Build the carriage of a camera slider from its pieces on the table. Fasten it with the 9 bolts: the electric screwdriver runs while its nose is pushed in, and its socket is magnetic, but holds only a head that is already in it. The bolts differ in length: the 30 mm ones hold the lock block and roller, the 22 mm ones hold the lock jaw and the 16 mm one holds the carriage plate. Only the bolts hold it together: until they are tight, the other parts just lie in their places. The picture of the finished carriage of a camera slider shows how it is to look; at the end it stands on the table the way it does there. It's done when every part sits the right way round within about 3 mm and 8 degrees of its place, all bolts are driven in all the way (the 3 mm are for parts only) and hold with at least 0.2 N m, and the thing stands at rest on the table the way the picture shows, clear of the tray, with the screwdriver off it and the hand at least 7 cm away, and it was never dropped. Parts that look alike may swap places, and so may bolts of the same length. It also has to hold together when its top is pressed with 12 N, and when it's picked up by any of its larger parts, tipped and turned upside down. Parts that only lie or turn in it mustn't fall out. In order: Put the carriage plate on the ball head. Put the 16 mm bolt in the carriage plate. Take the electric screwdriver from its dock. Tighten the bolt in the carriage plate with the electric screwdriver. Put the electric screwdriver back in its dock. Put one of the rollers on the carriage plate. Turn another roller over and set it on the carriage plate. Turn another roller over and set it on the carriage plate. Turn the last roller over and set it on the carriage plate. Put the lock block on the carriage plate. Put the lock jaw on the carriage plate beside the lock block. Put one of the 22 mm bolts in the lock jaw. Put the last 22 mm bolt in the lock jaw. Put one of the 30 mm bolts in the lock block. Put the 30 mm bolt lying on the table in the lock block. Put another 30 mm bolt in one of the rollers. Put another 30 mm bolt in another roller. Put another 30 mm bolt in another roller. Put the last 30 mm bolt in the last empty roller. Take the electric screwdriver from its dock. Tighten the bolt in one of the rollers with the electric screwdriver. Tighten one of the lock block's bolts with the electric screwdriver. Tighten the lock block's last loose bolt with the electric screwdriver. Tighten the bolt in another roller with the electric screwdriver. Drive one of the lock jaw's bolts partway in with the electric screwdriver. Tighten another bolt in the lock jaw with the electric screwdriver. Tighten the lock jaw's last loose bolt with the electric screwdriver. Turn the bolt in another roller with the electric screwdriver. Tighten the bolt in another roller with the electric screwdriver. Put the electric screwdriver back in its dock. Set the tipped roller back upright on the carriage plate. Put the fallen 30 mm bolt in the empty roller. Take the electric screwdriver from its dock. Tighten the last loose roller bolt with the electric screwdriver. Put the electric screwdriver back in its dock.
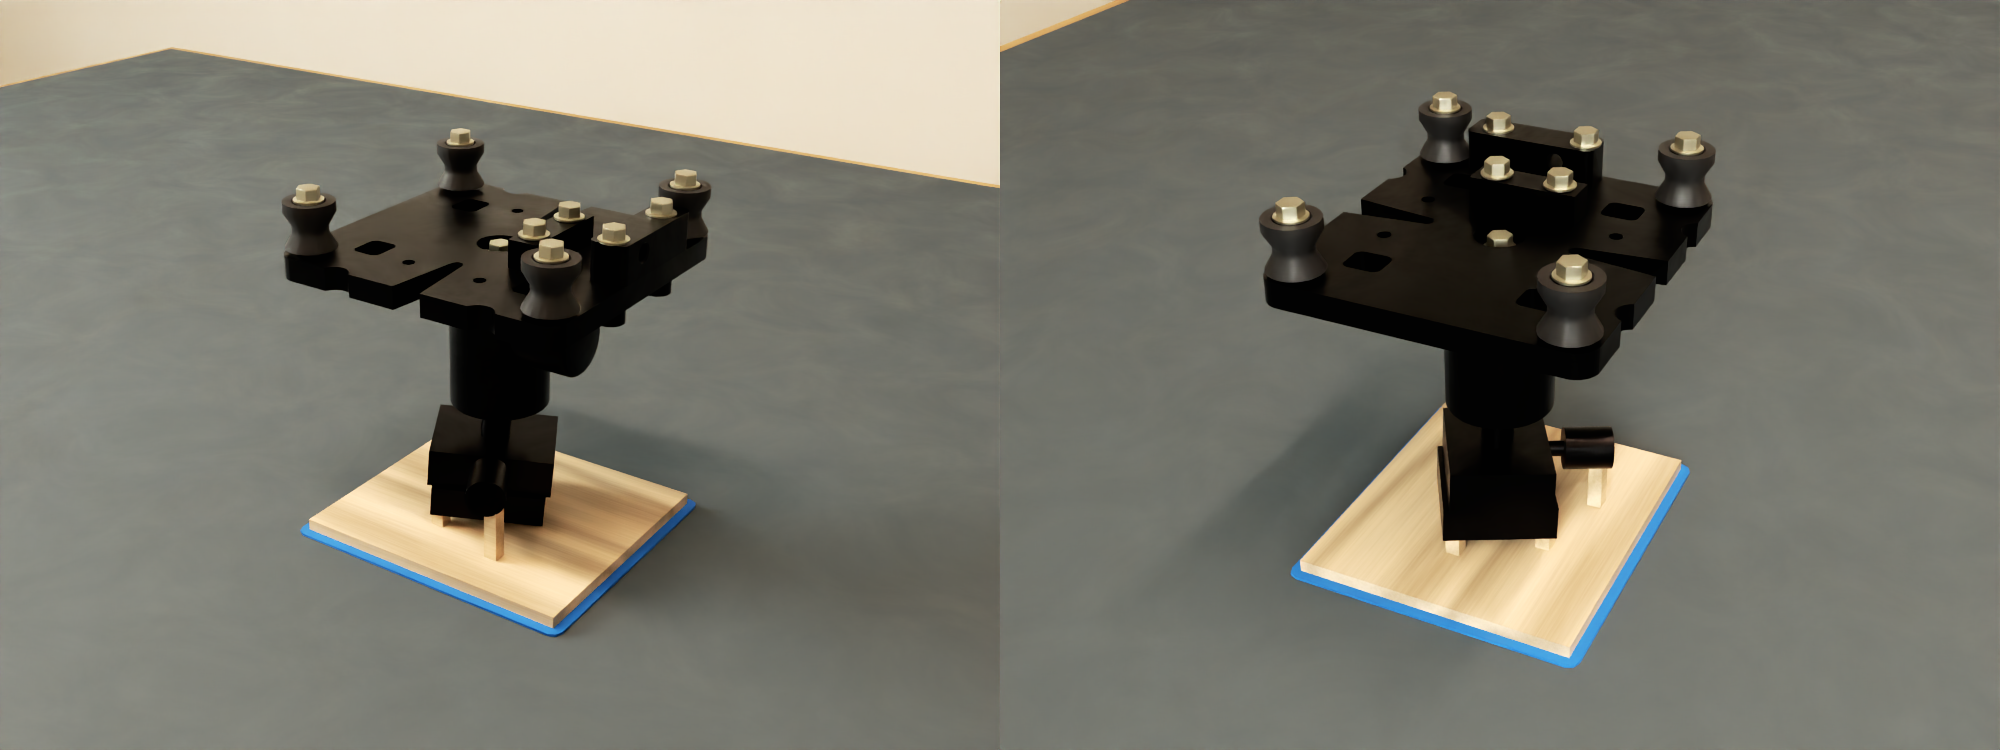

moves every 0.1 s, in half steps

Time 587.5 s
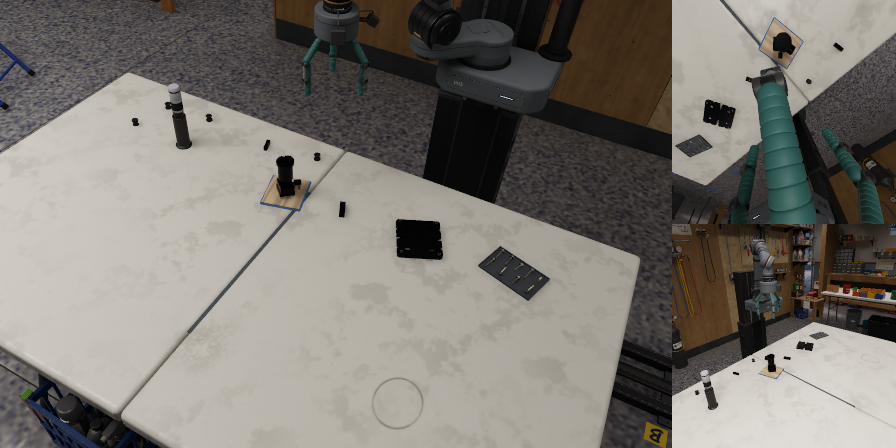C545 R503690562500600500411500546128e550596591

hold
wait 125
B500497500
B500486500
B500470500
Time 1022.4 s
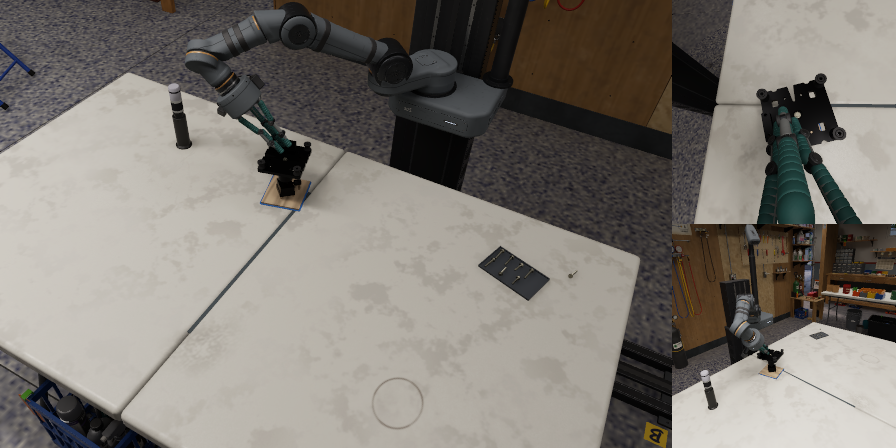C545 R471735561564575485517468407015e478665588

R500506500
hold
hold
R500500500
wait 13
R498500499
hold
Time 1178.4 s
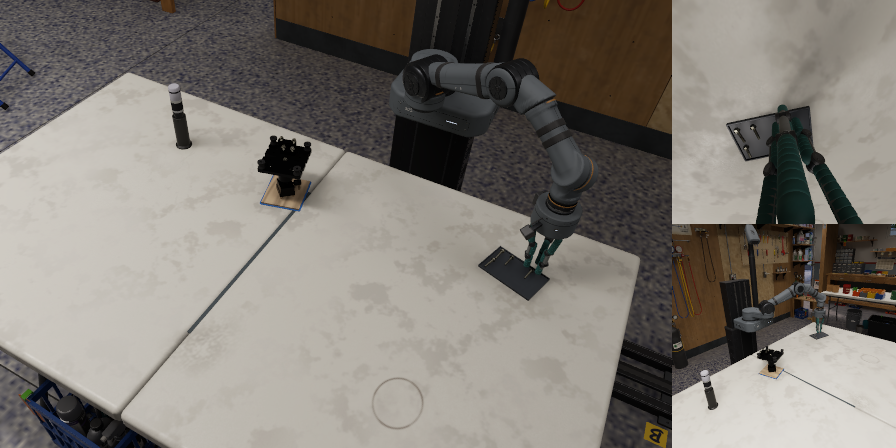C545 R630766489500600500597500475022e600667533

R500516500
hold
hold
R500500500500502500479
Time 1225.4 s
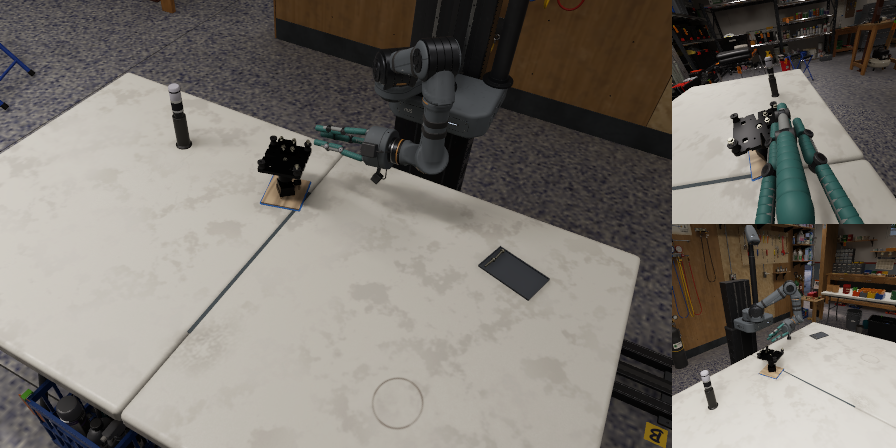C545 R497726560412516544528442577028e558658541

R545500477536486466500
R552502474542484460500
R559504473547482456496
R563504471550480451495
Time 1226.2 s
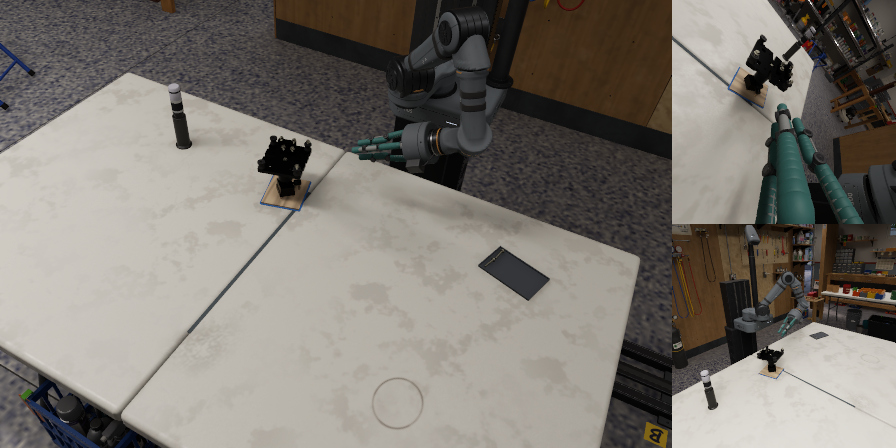C545 R524728548419546538457411517026e571644548

R567510469548464454500
R567510469545460455503
R568512467543458454500
R570514468543456454500
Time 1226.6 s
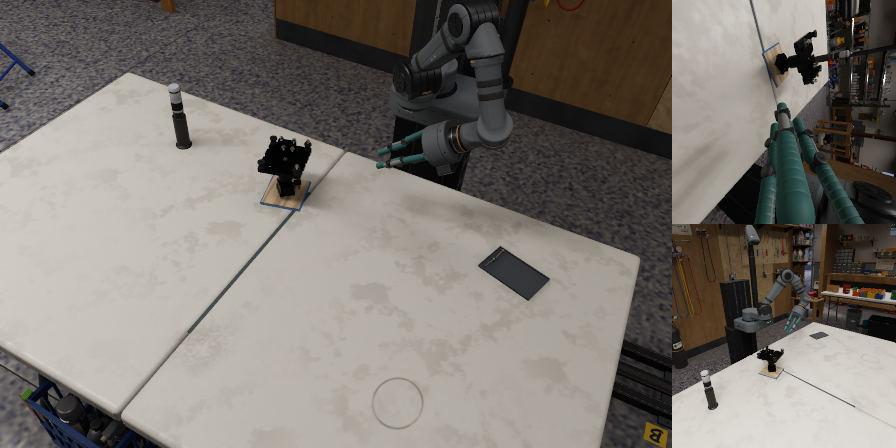C545 R538730541427561532432432472029e575640551

R570516468541454453495
R570516468540452455500
R569518470539450456500
R569520470536446459500
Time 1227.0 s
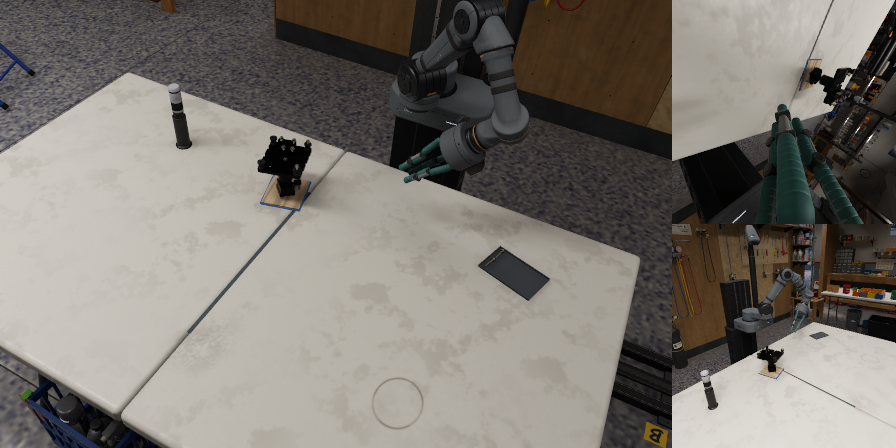C545 R554734534438574527434470431024e579639552

R571520466532442461500
R571520466529440461500
R569522465526438462500
R566524466524438461503
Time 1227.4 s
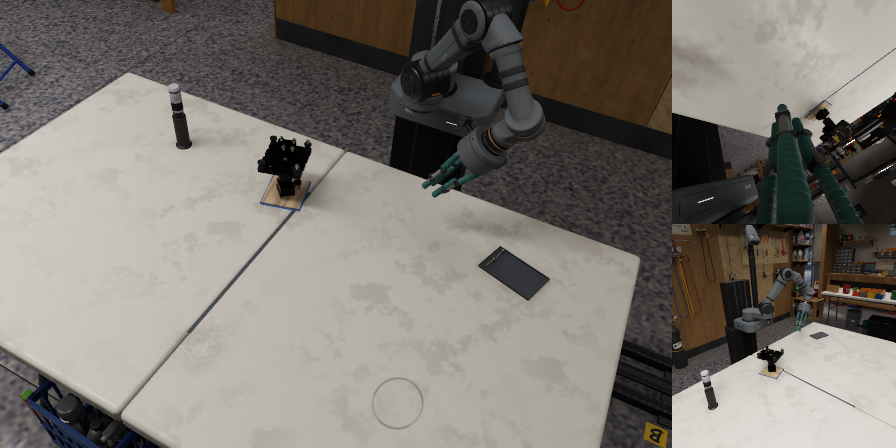C545 R569738526450585519468502405024e582639552

R569524465523436463500
R569524465522436464500
R571528466520434465495
R571532466516432467500
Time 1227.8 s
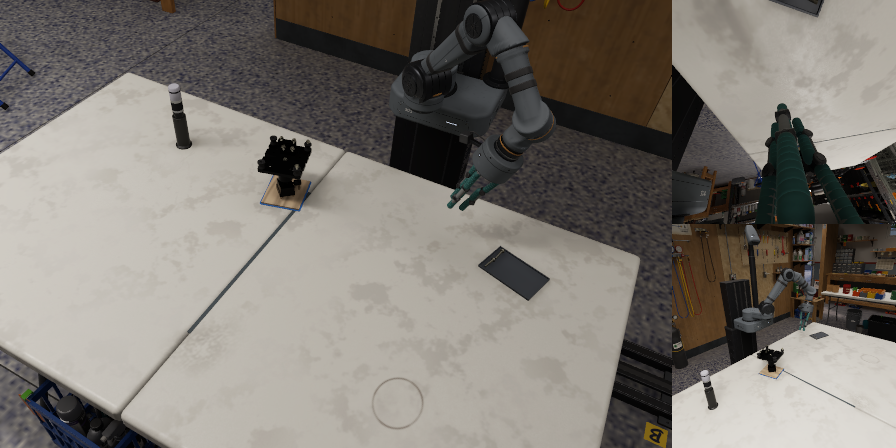C545 R584744519466593513519520404022e585640551

R570534468512430470500
R571534469508428472500
R571534469504428472500
R569532470501430472500
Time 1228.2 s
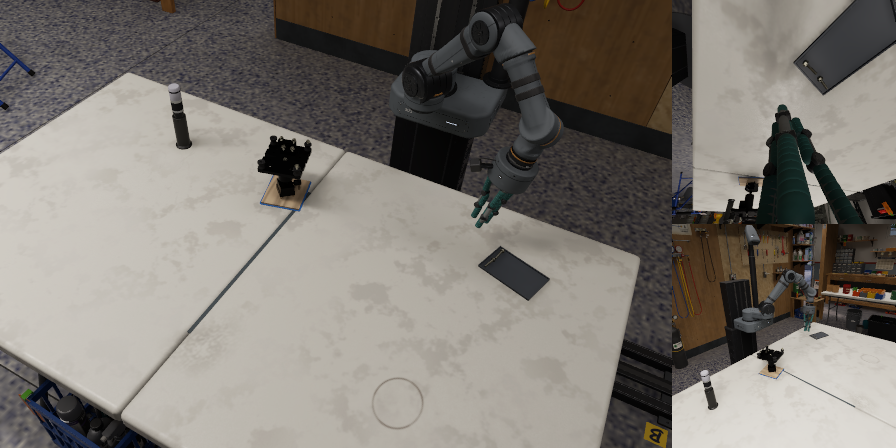C545 R599752512480598504569517429022e588643549

R562528473502434475500
R556526474500438477500
R548522476501446479500
R541520481501456484500
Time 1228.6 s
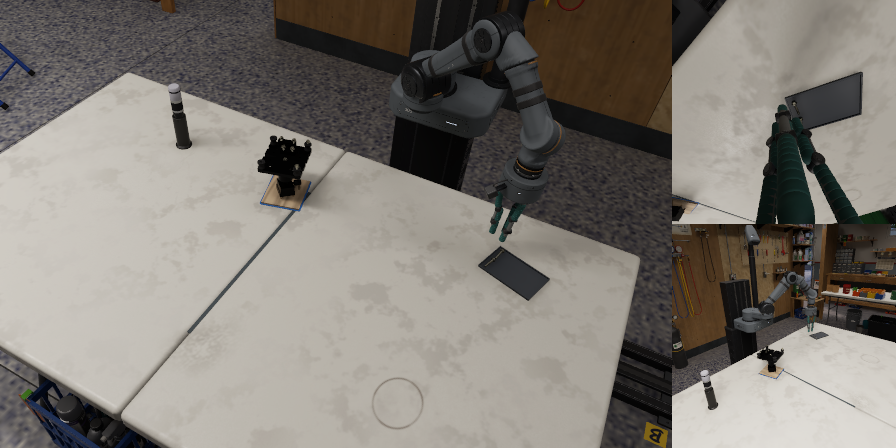C545 R611757507495600500594505465022e589646546

R531520484500466486500
R522522491499476490500
R510524495499488494500
R503524499499496497500
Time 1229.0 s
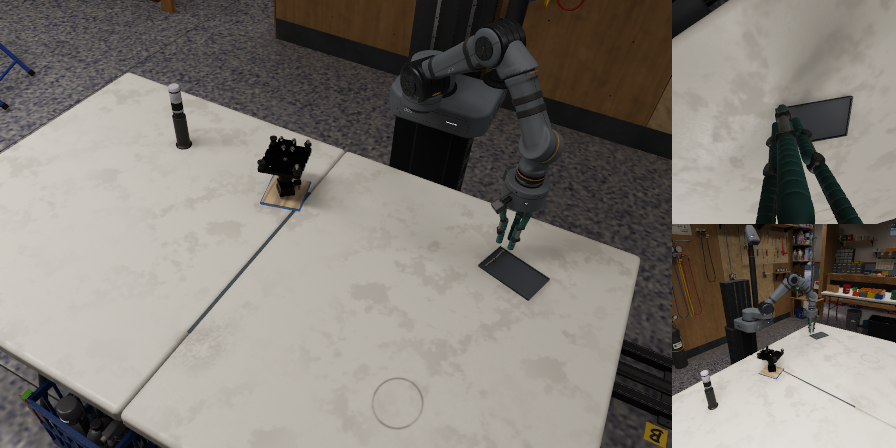C545 R615762505500600499598500480022e590649544

R499516502
hold
hold
hold
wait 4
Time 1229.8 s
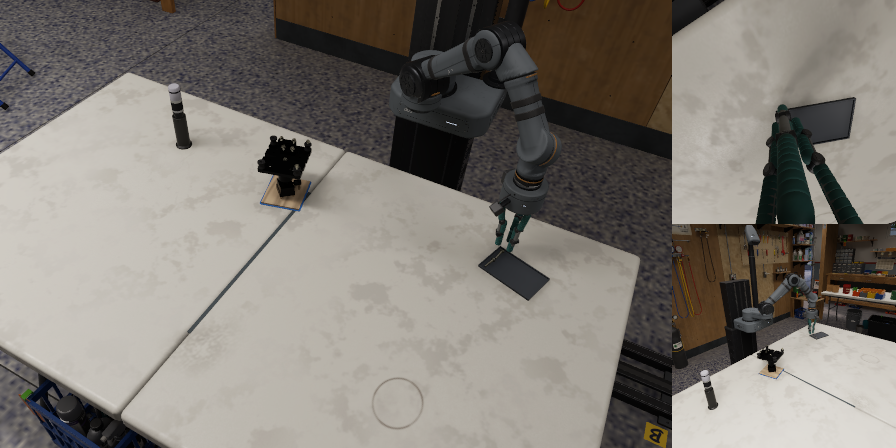C545 R615763505501600499598499480022e590650543

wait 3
R500502500
R501506498502500501500
R501510498
R501512498
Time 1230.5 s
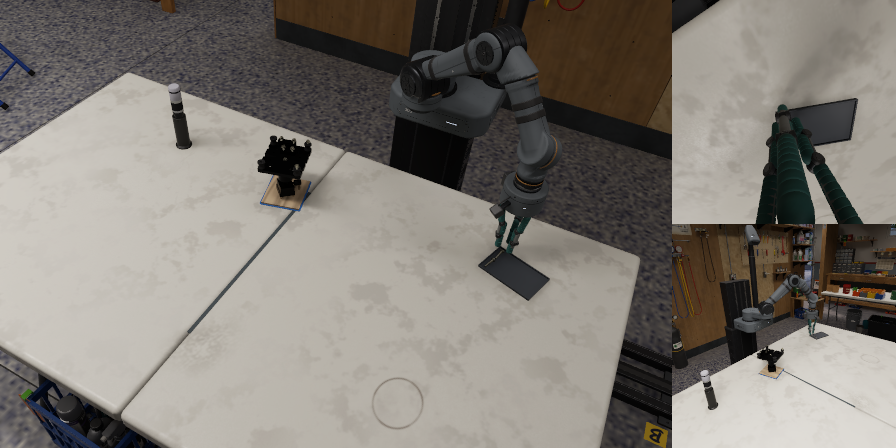C545 R615765505500600500598500480022e591651542

R500512500
R500512500
R501512498
R501510498
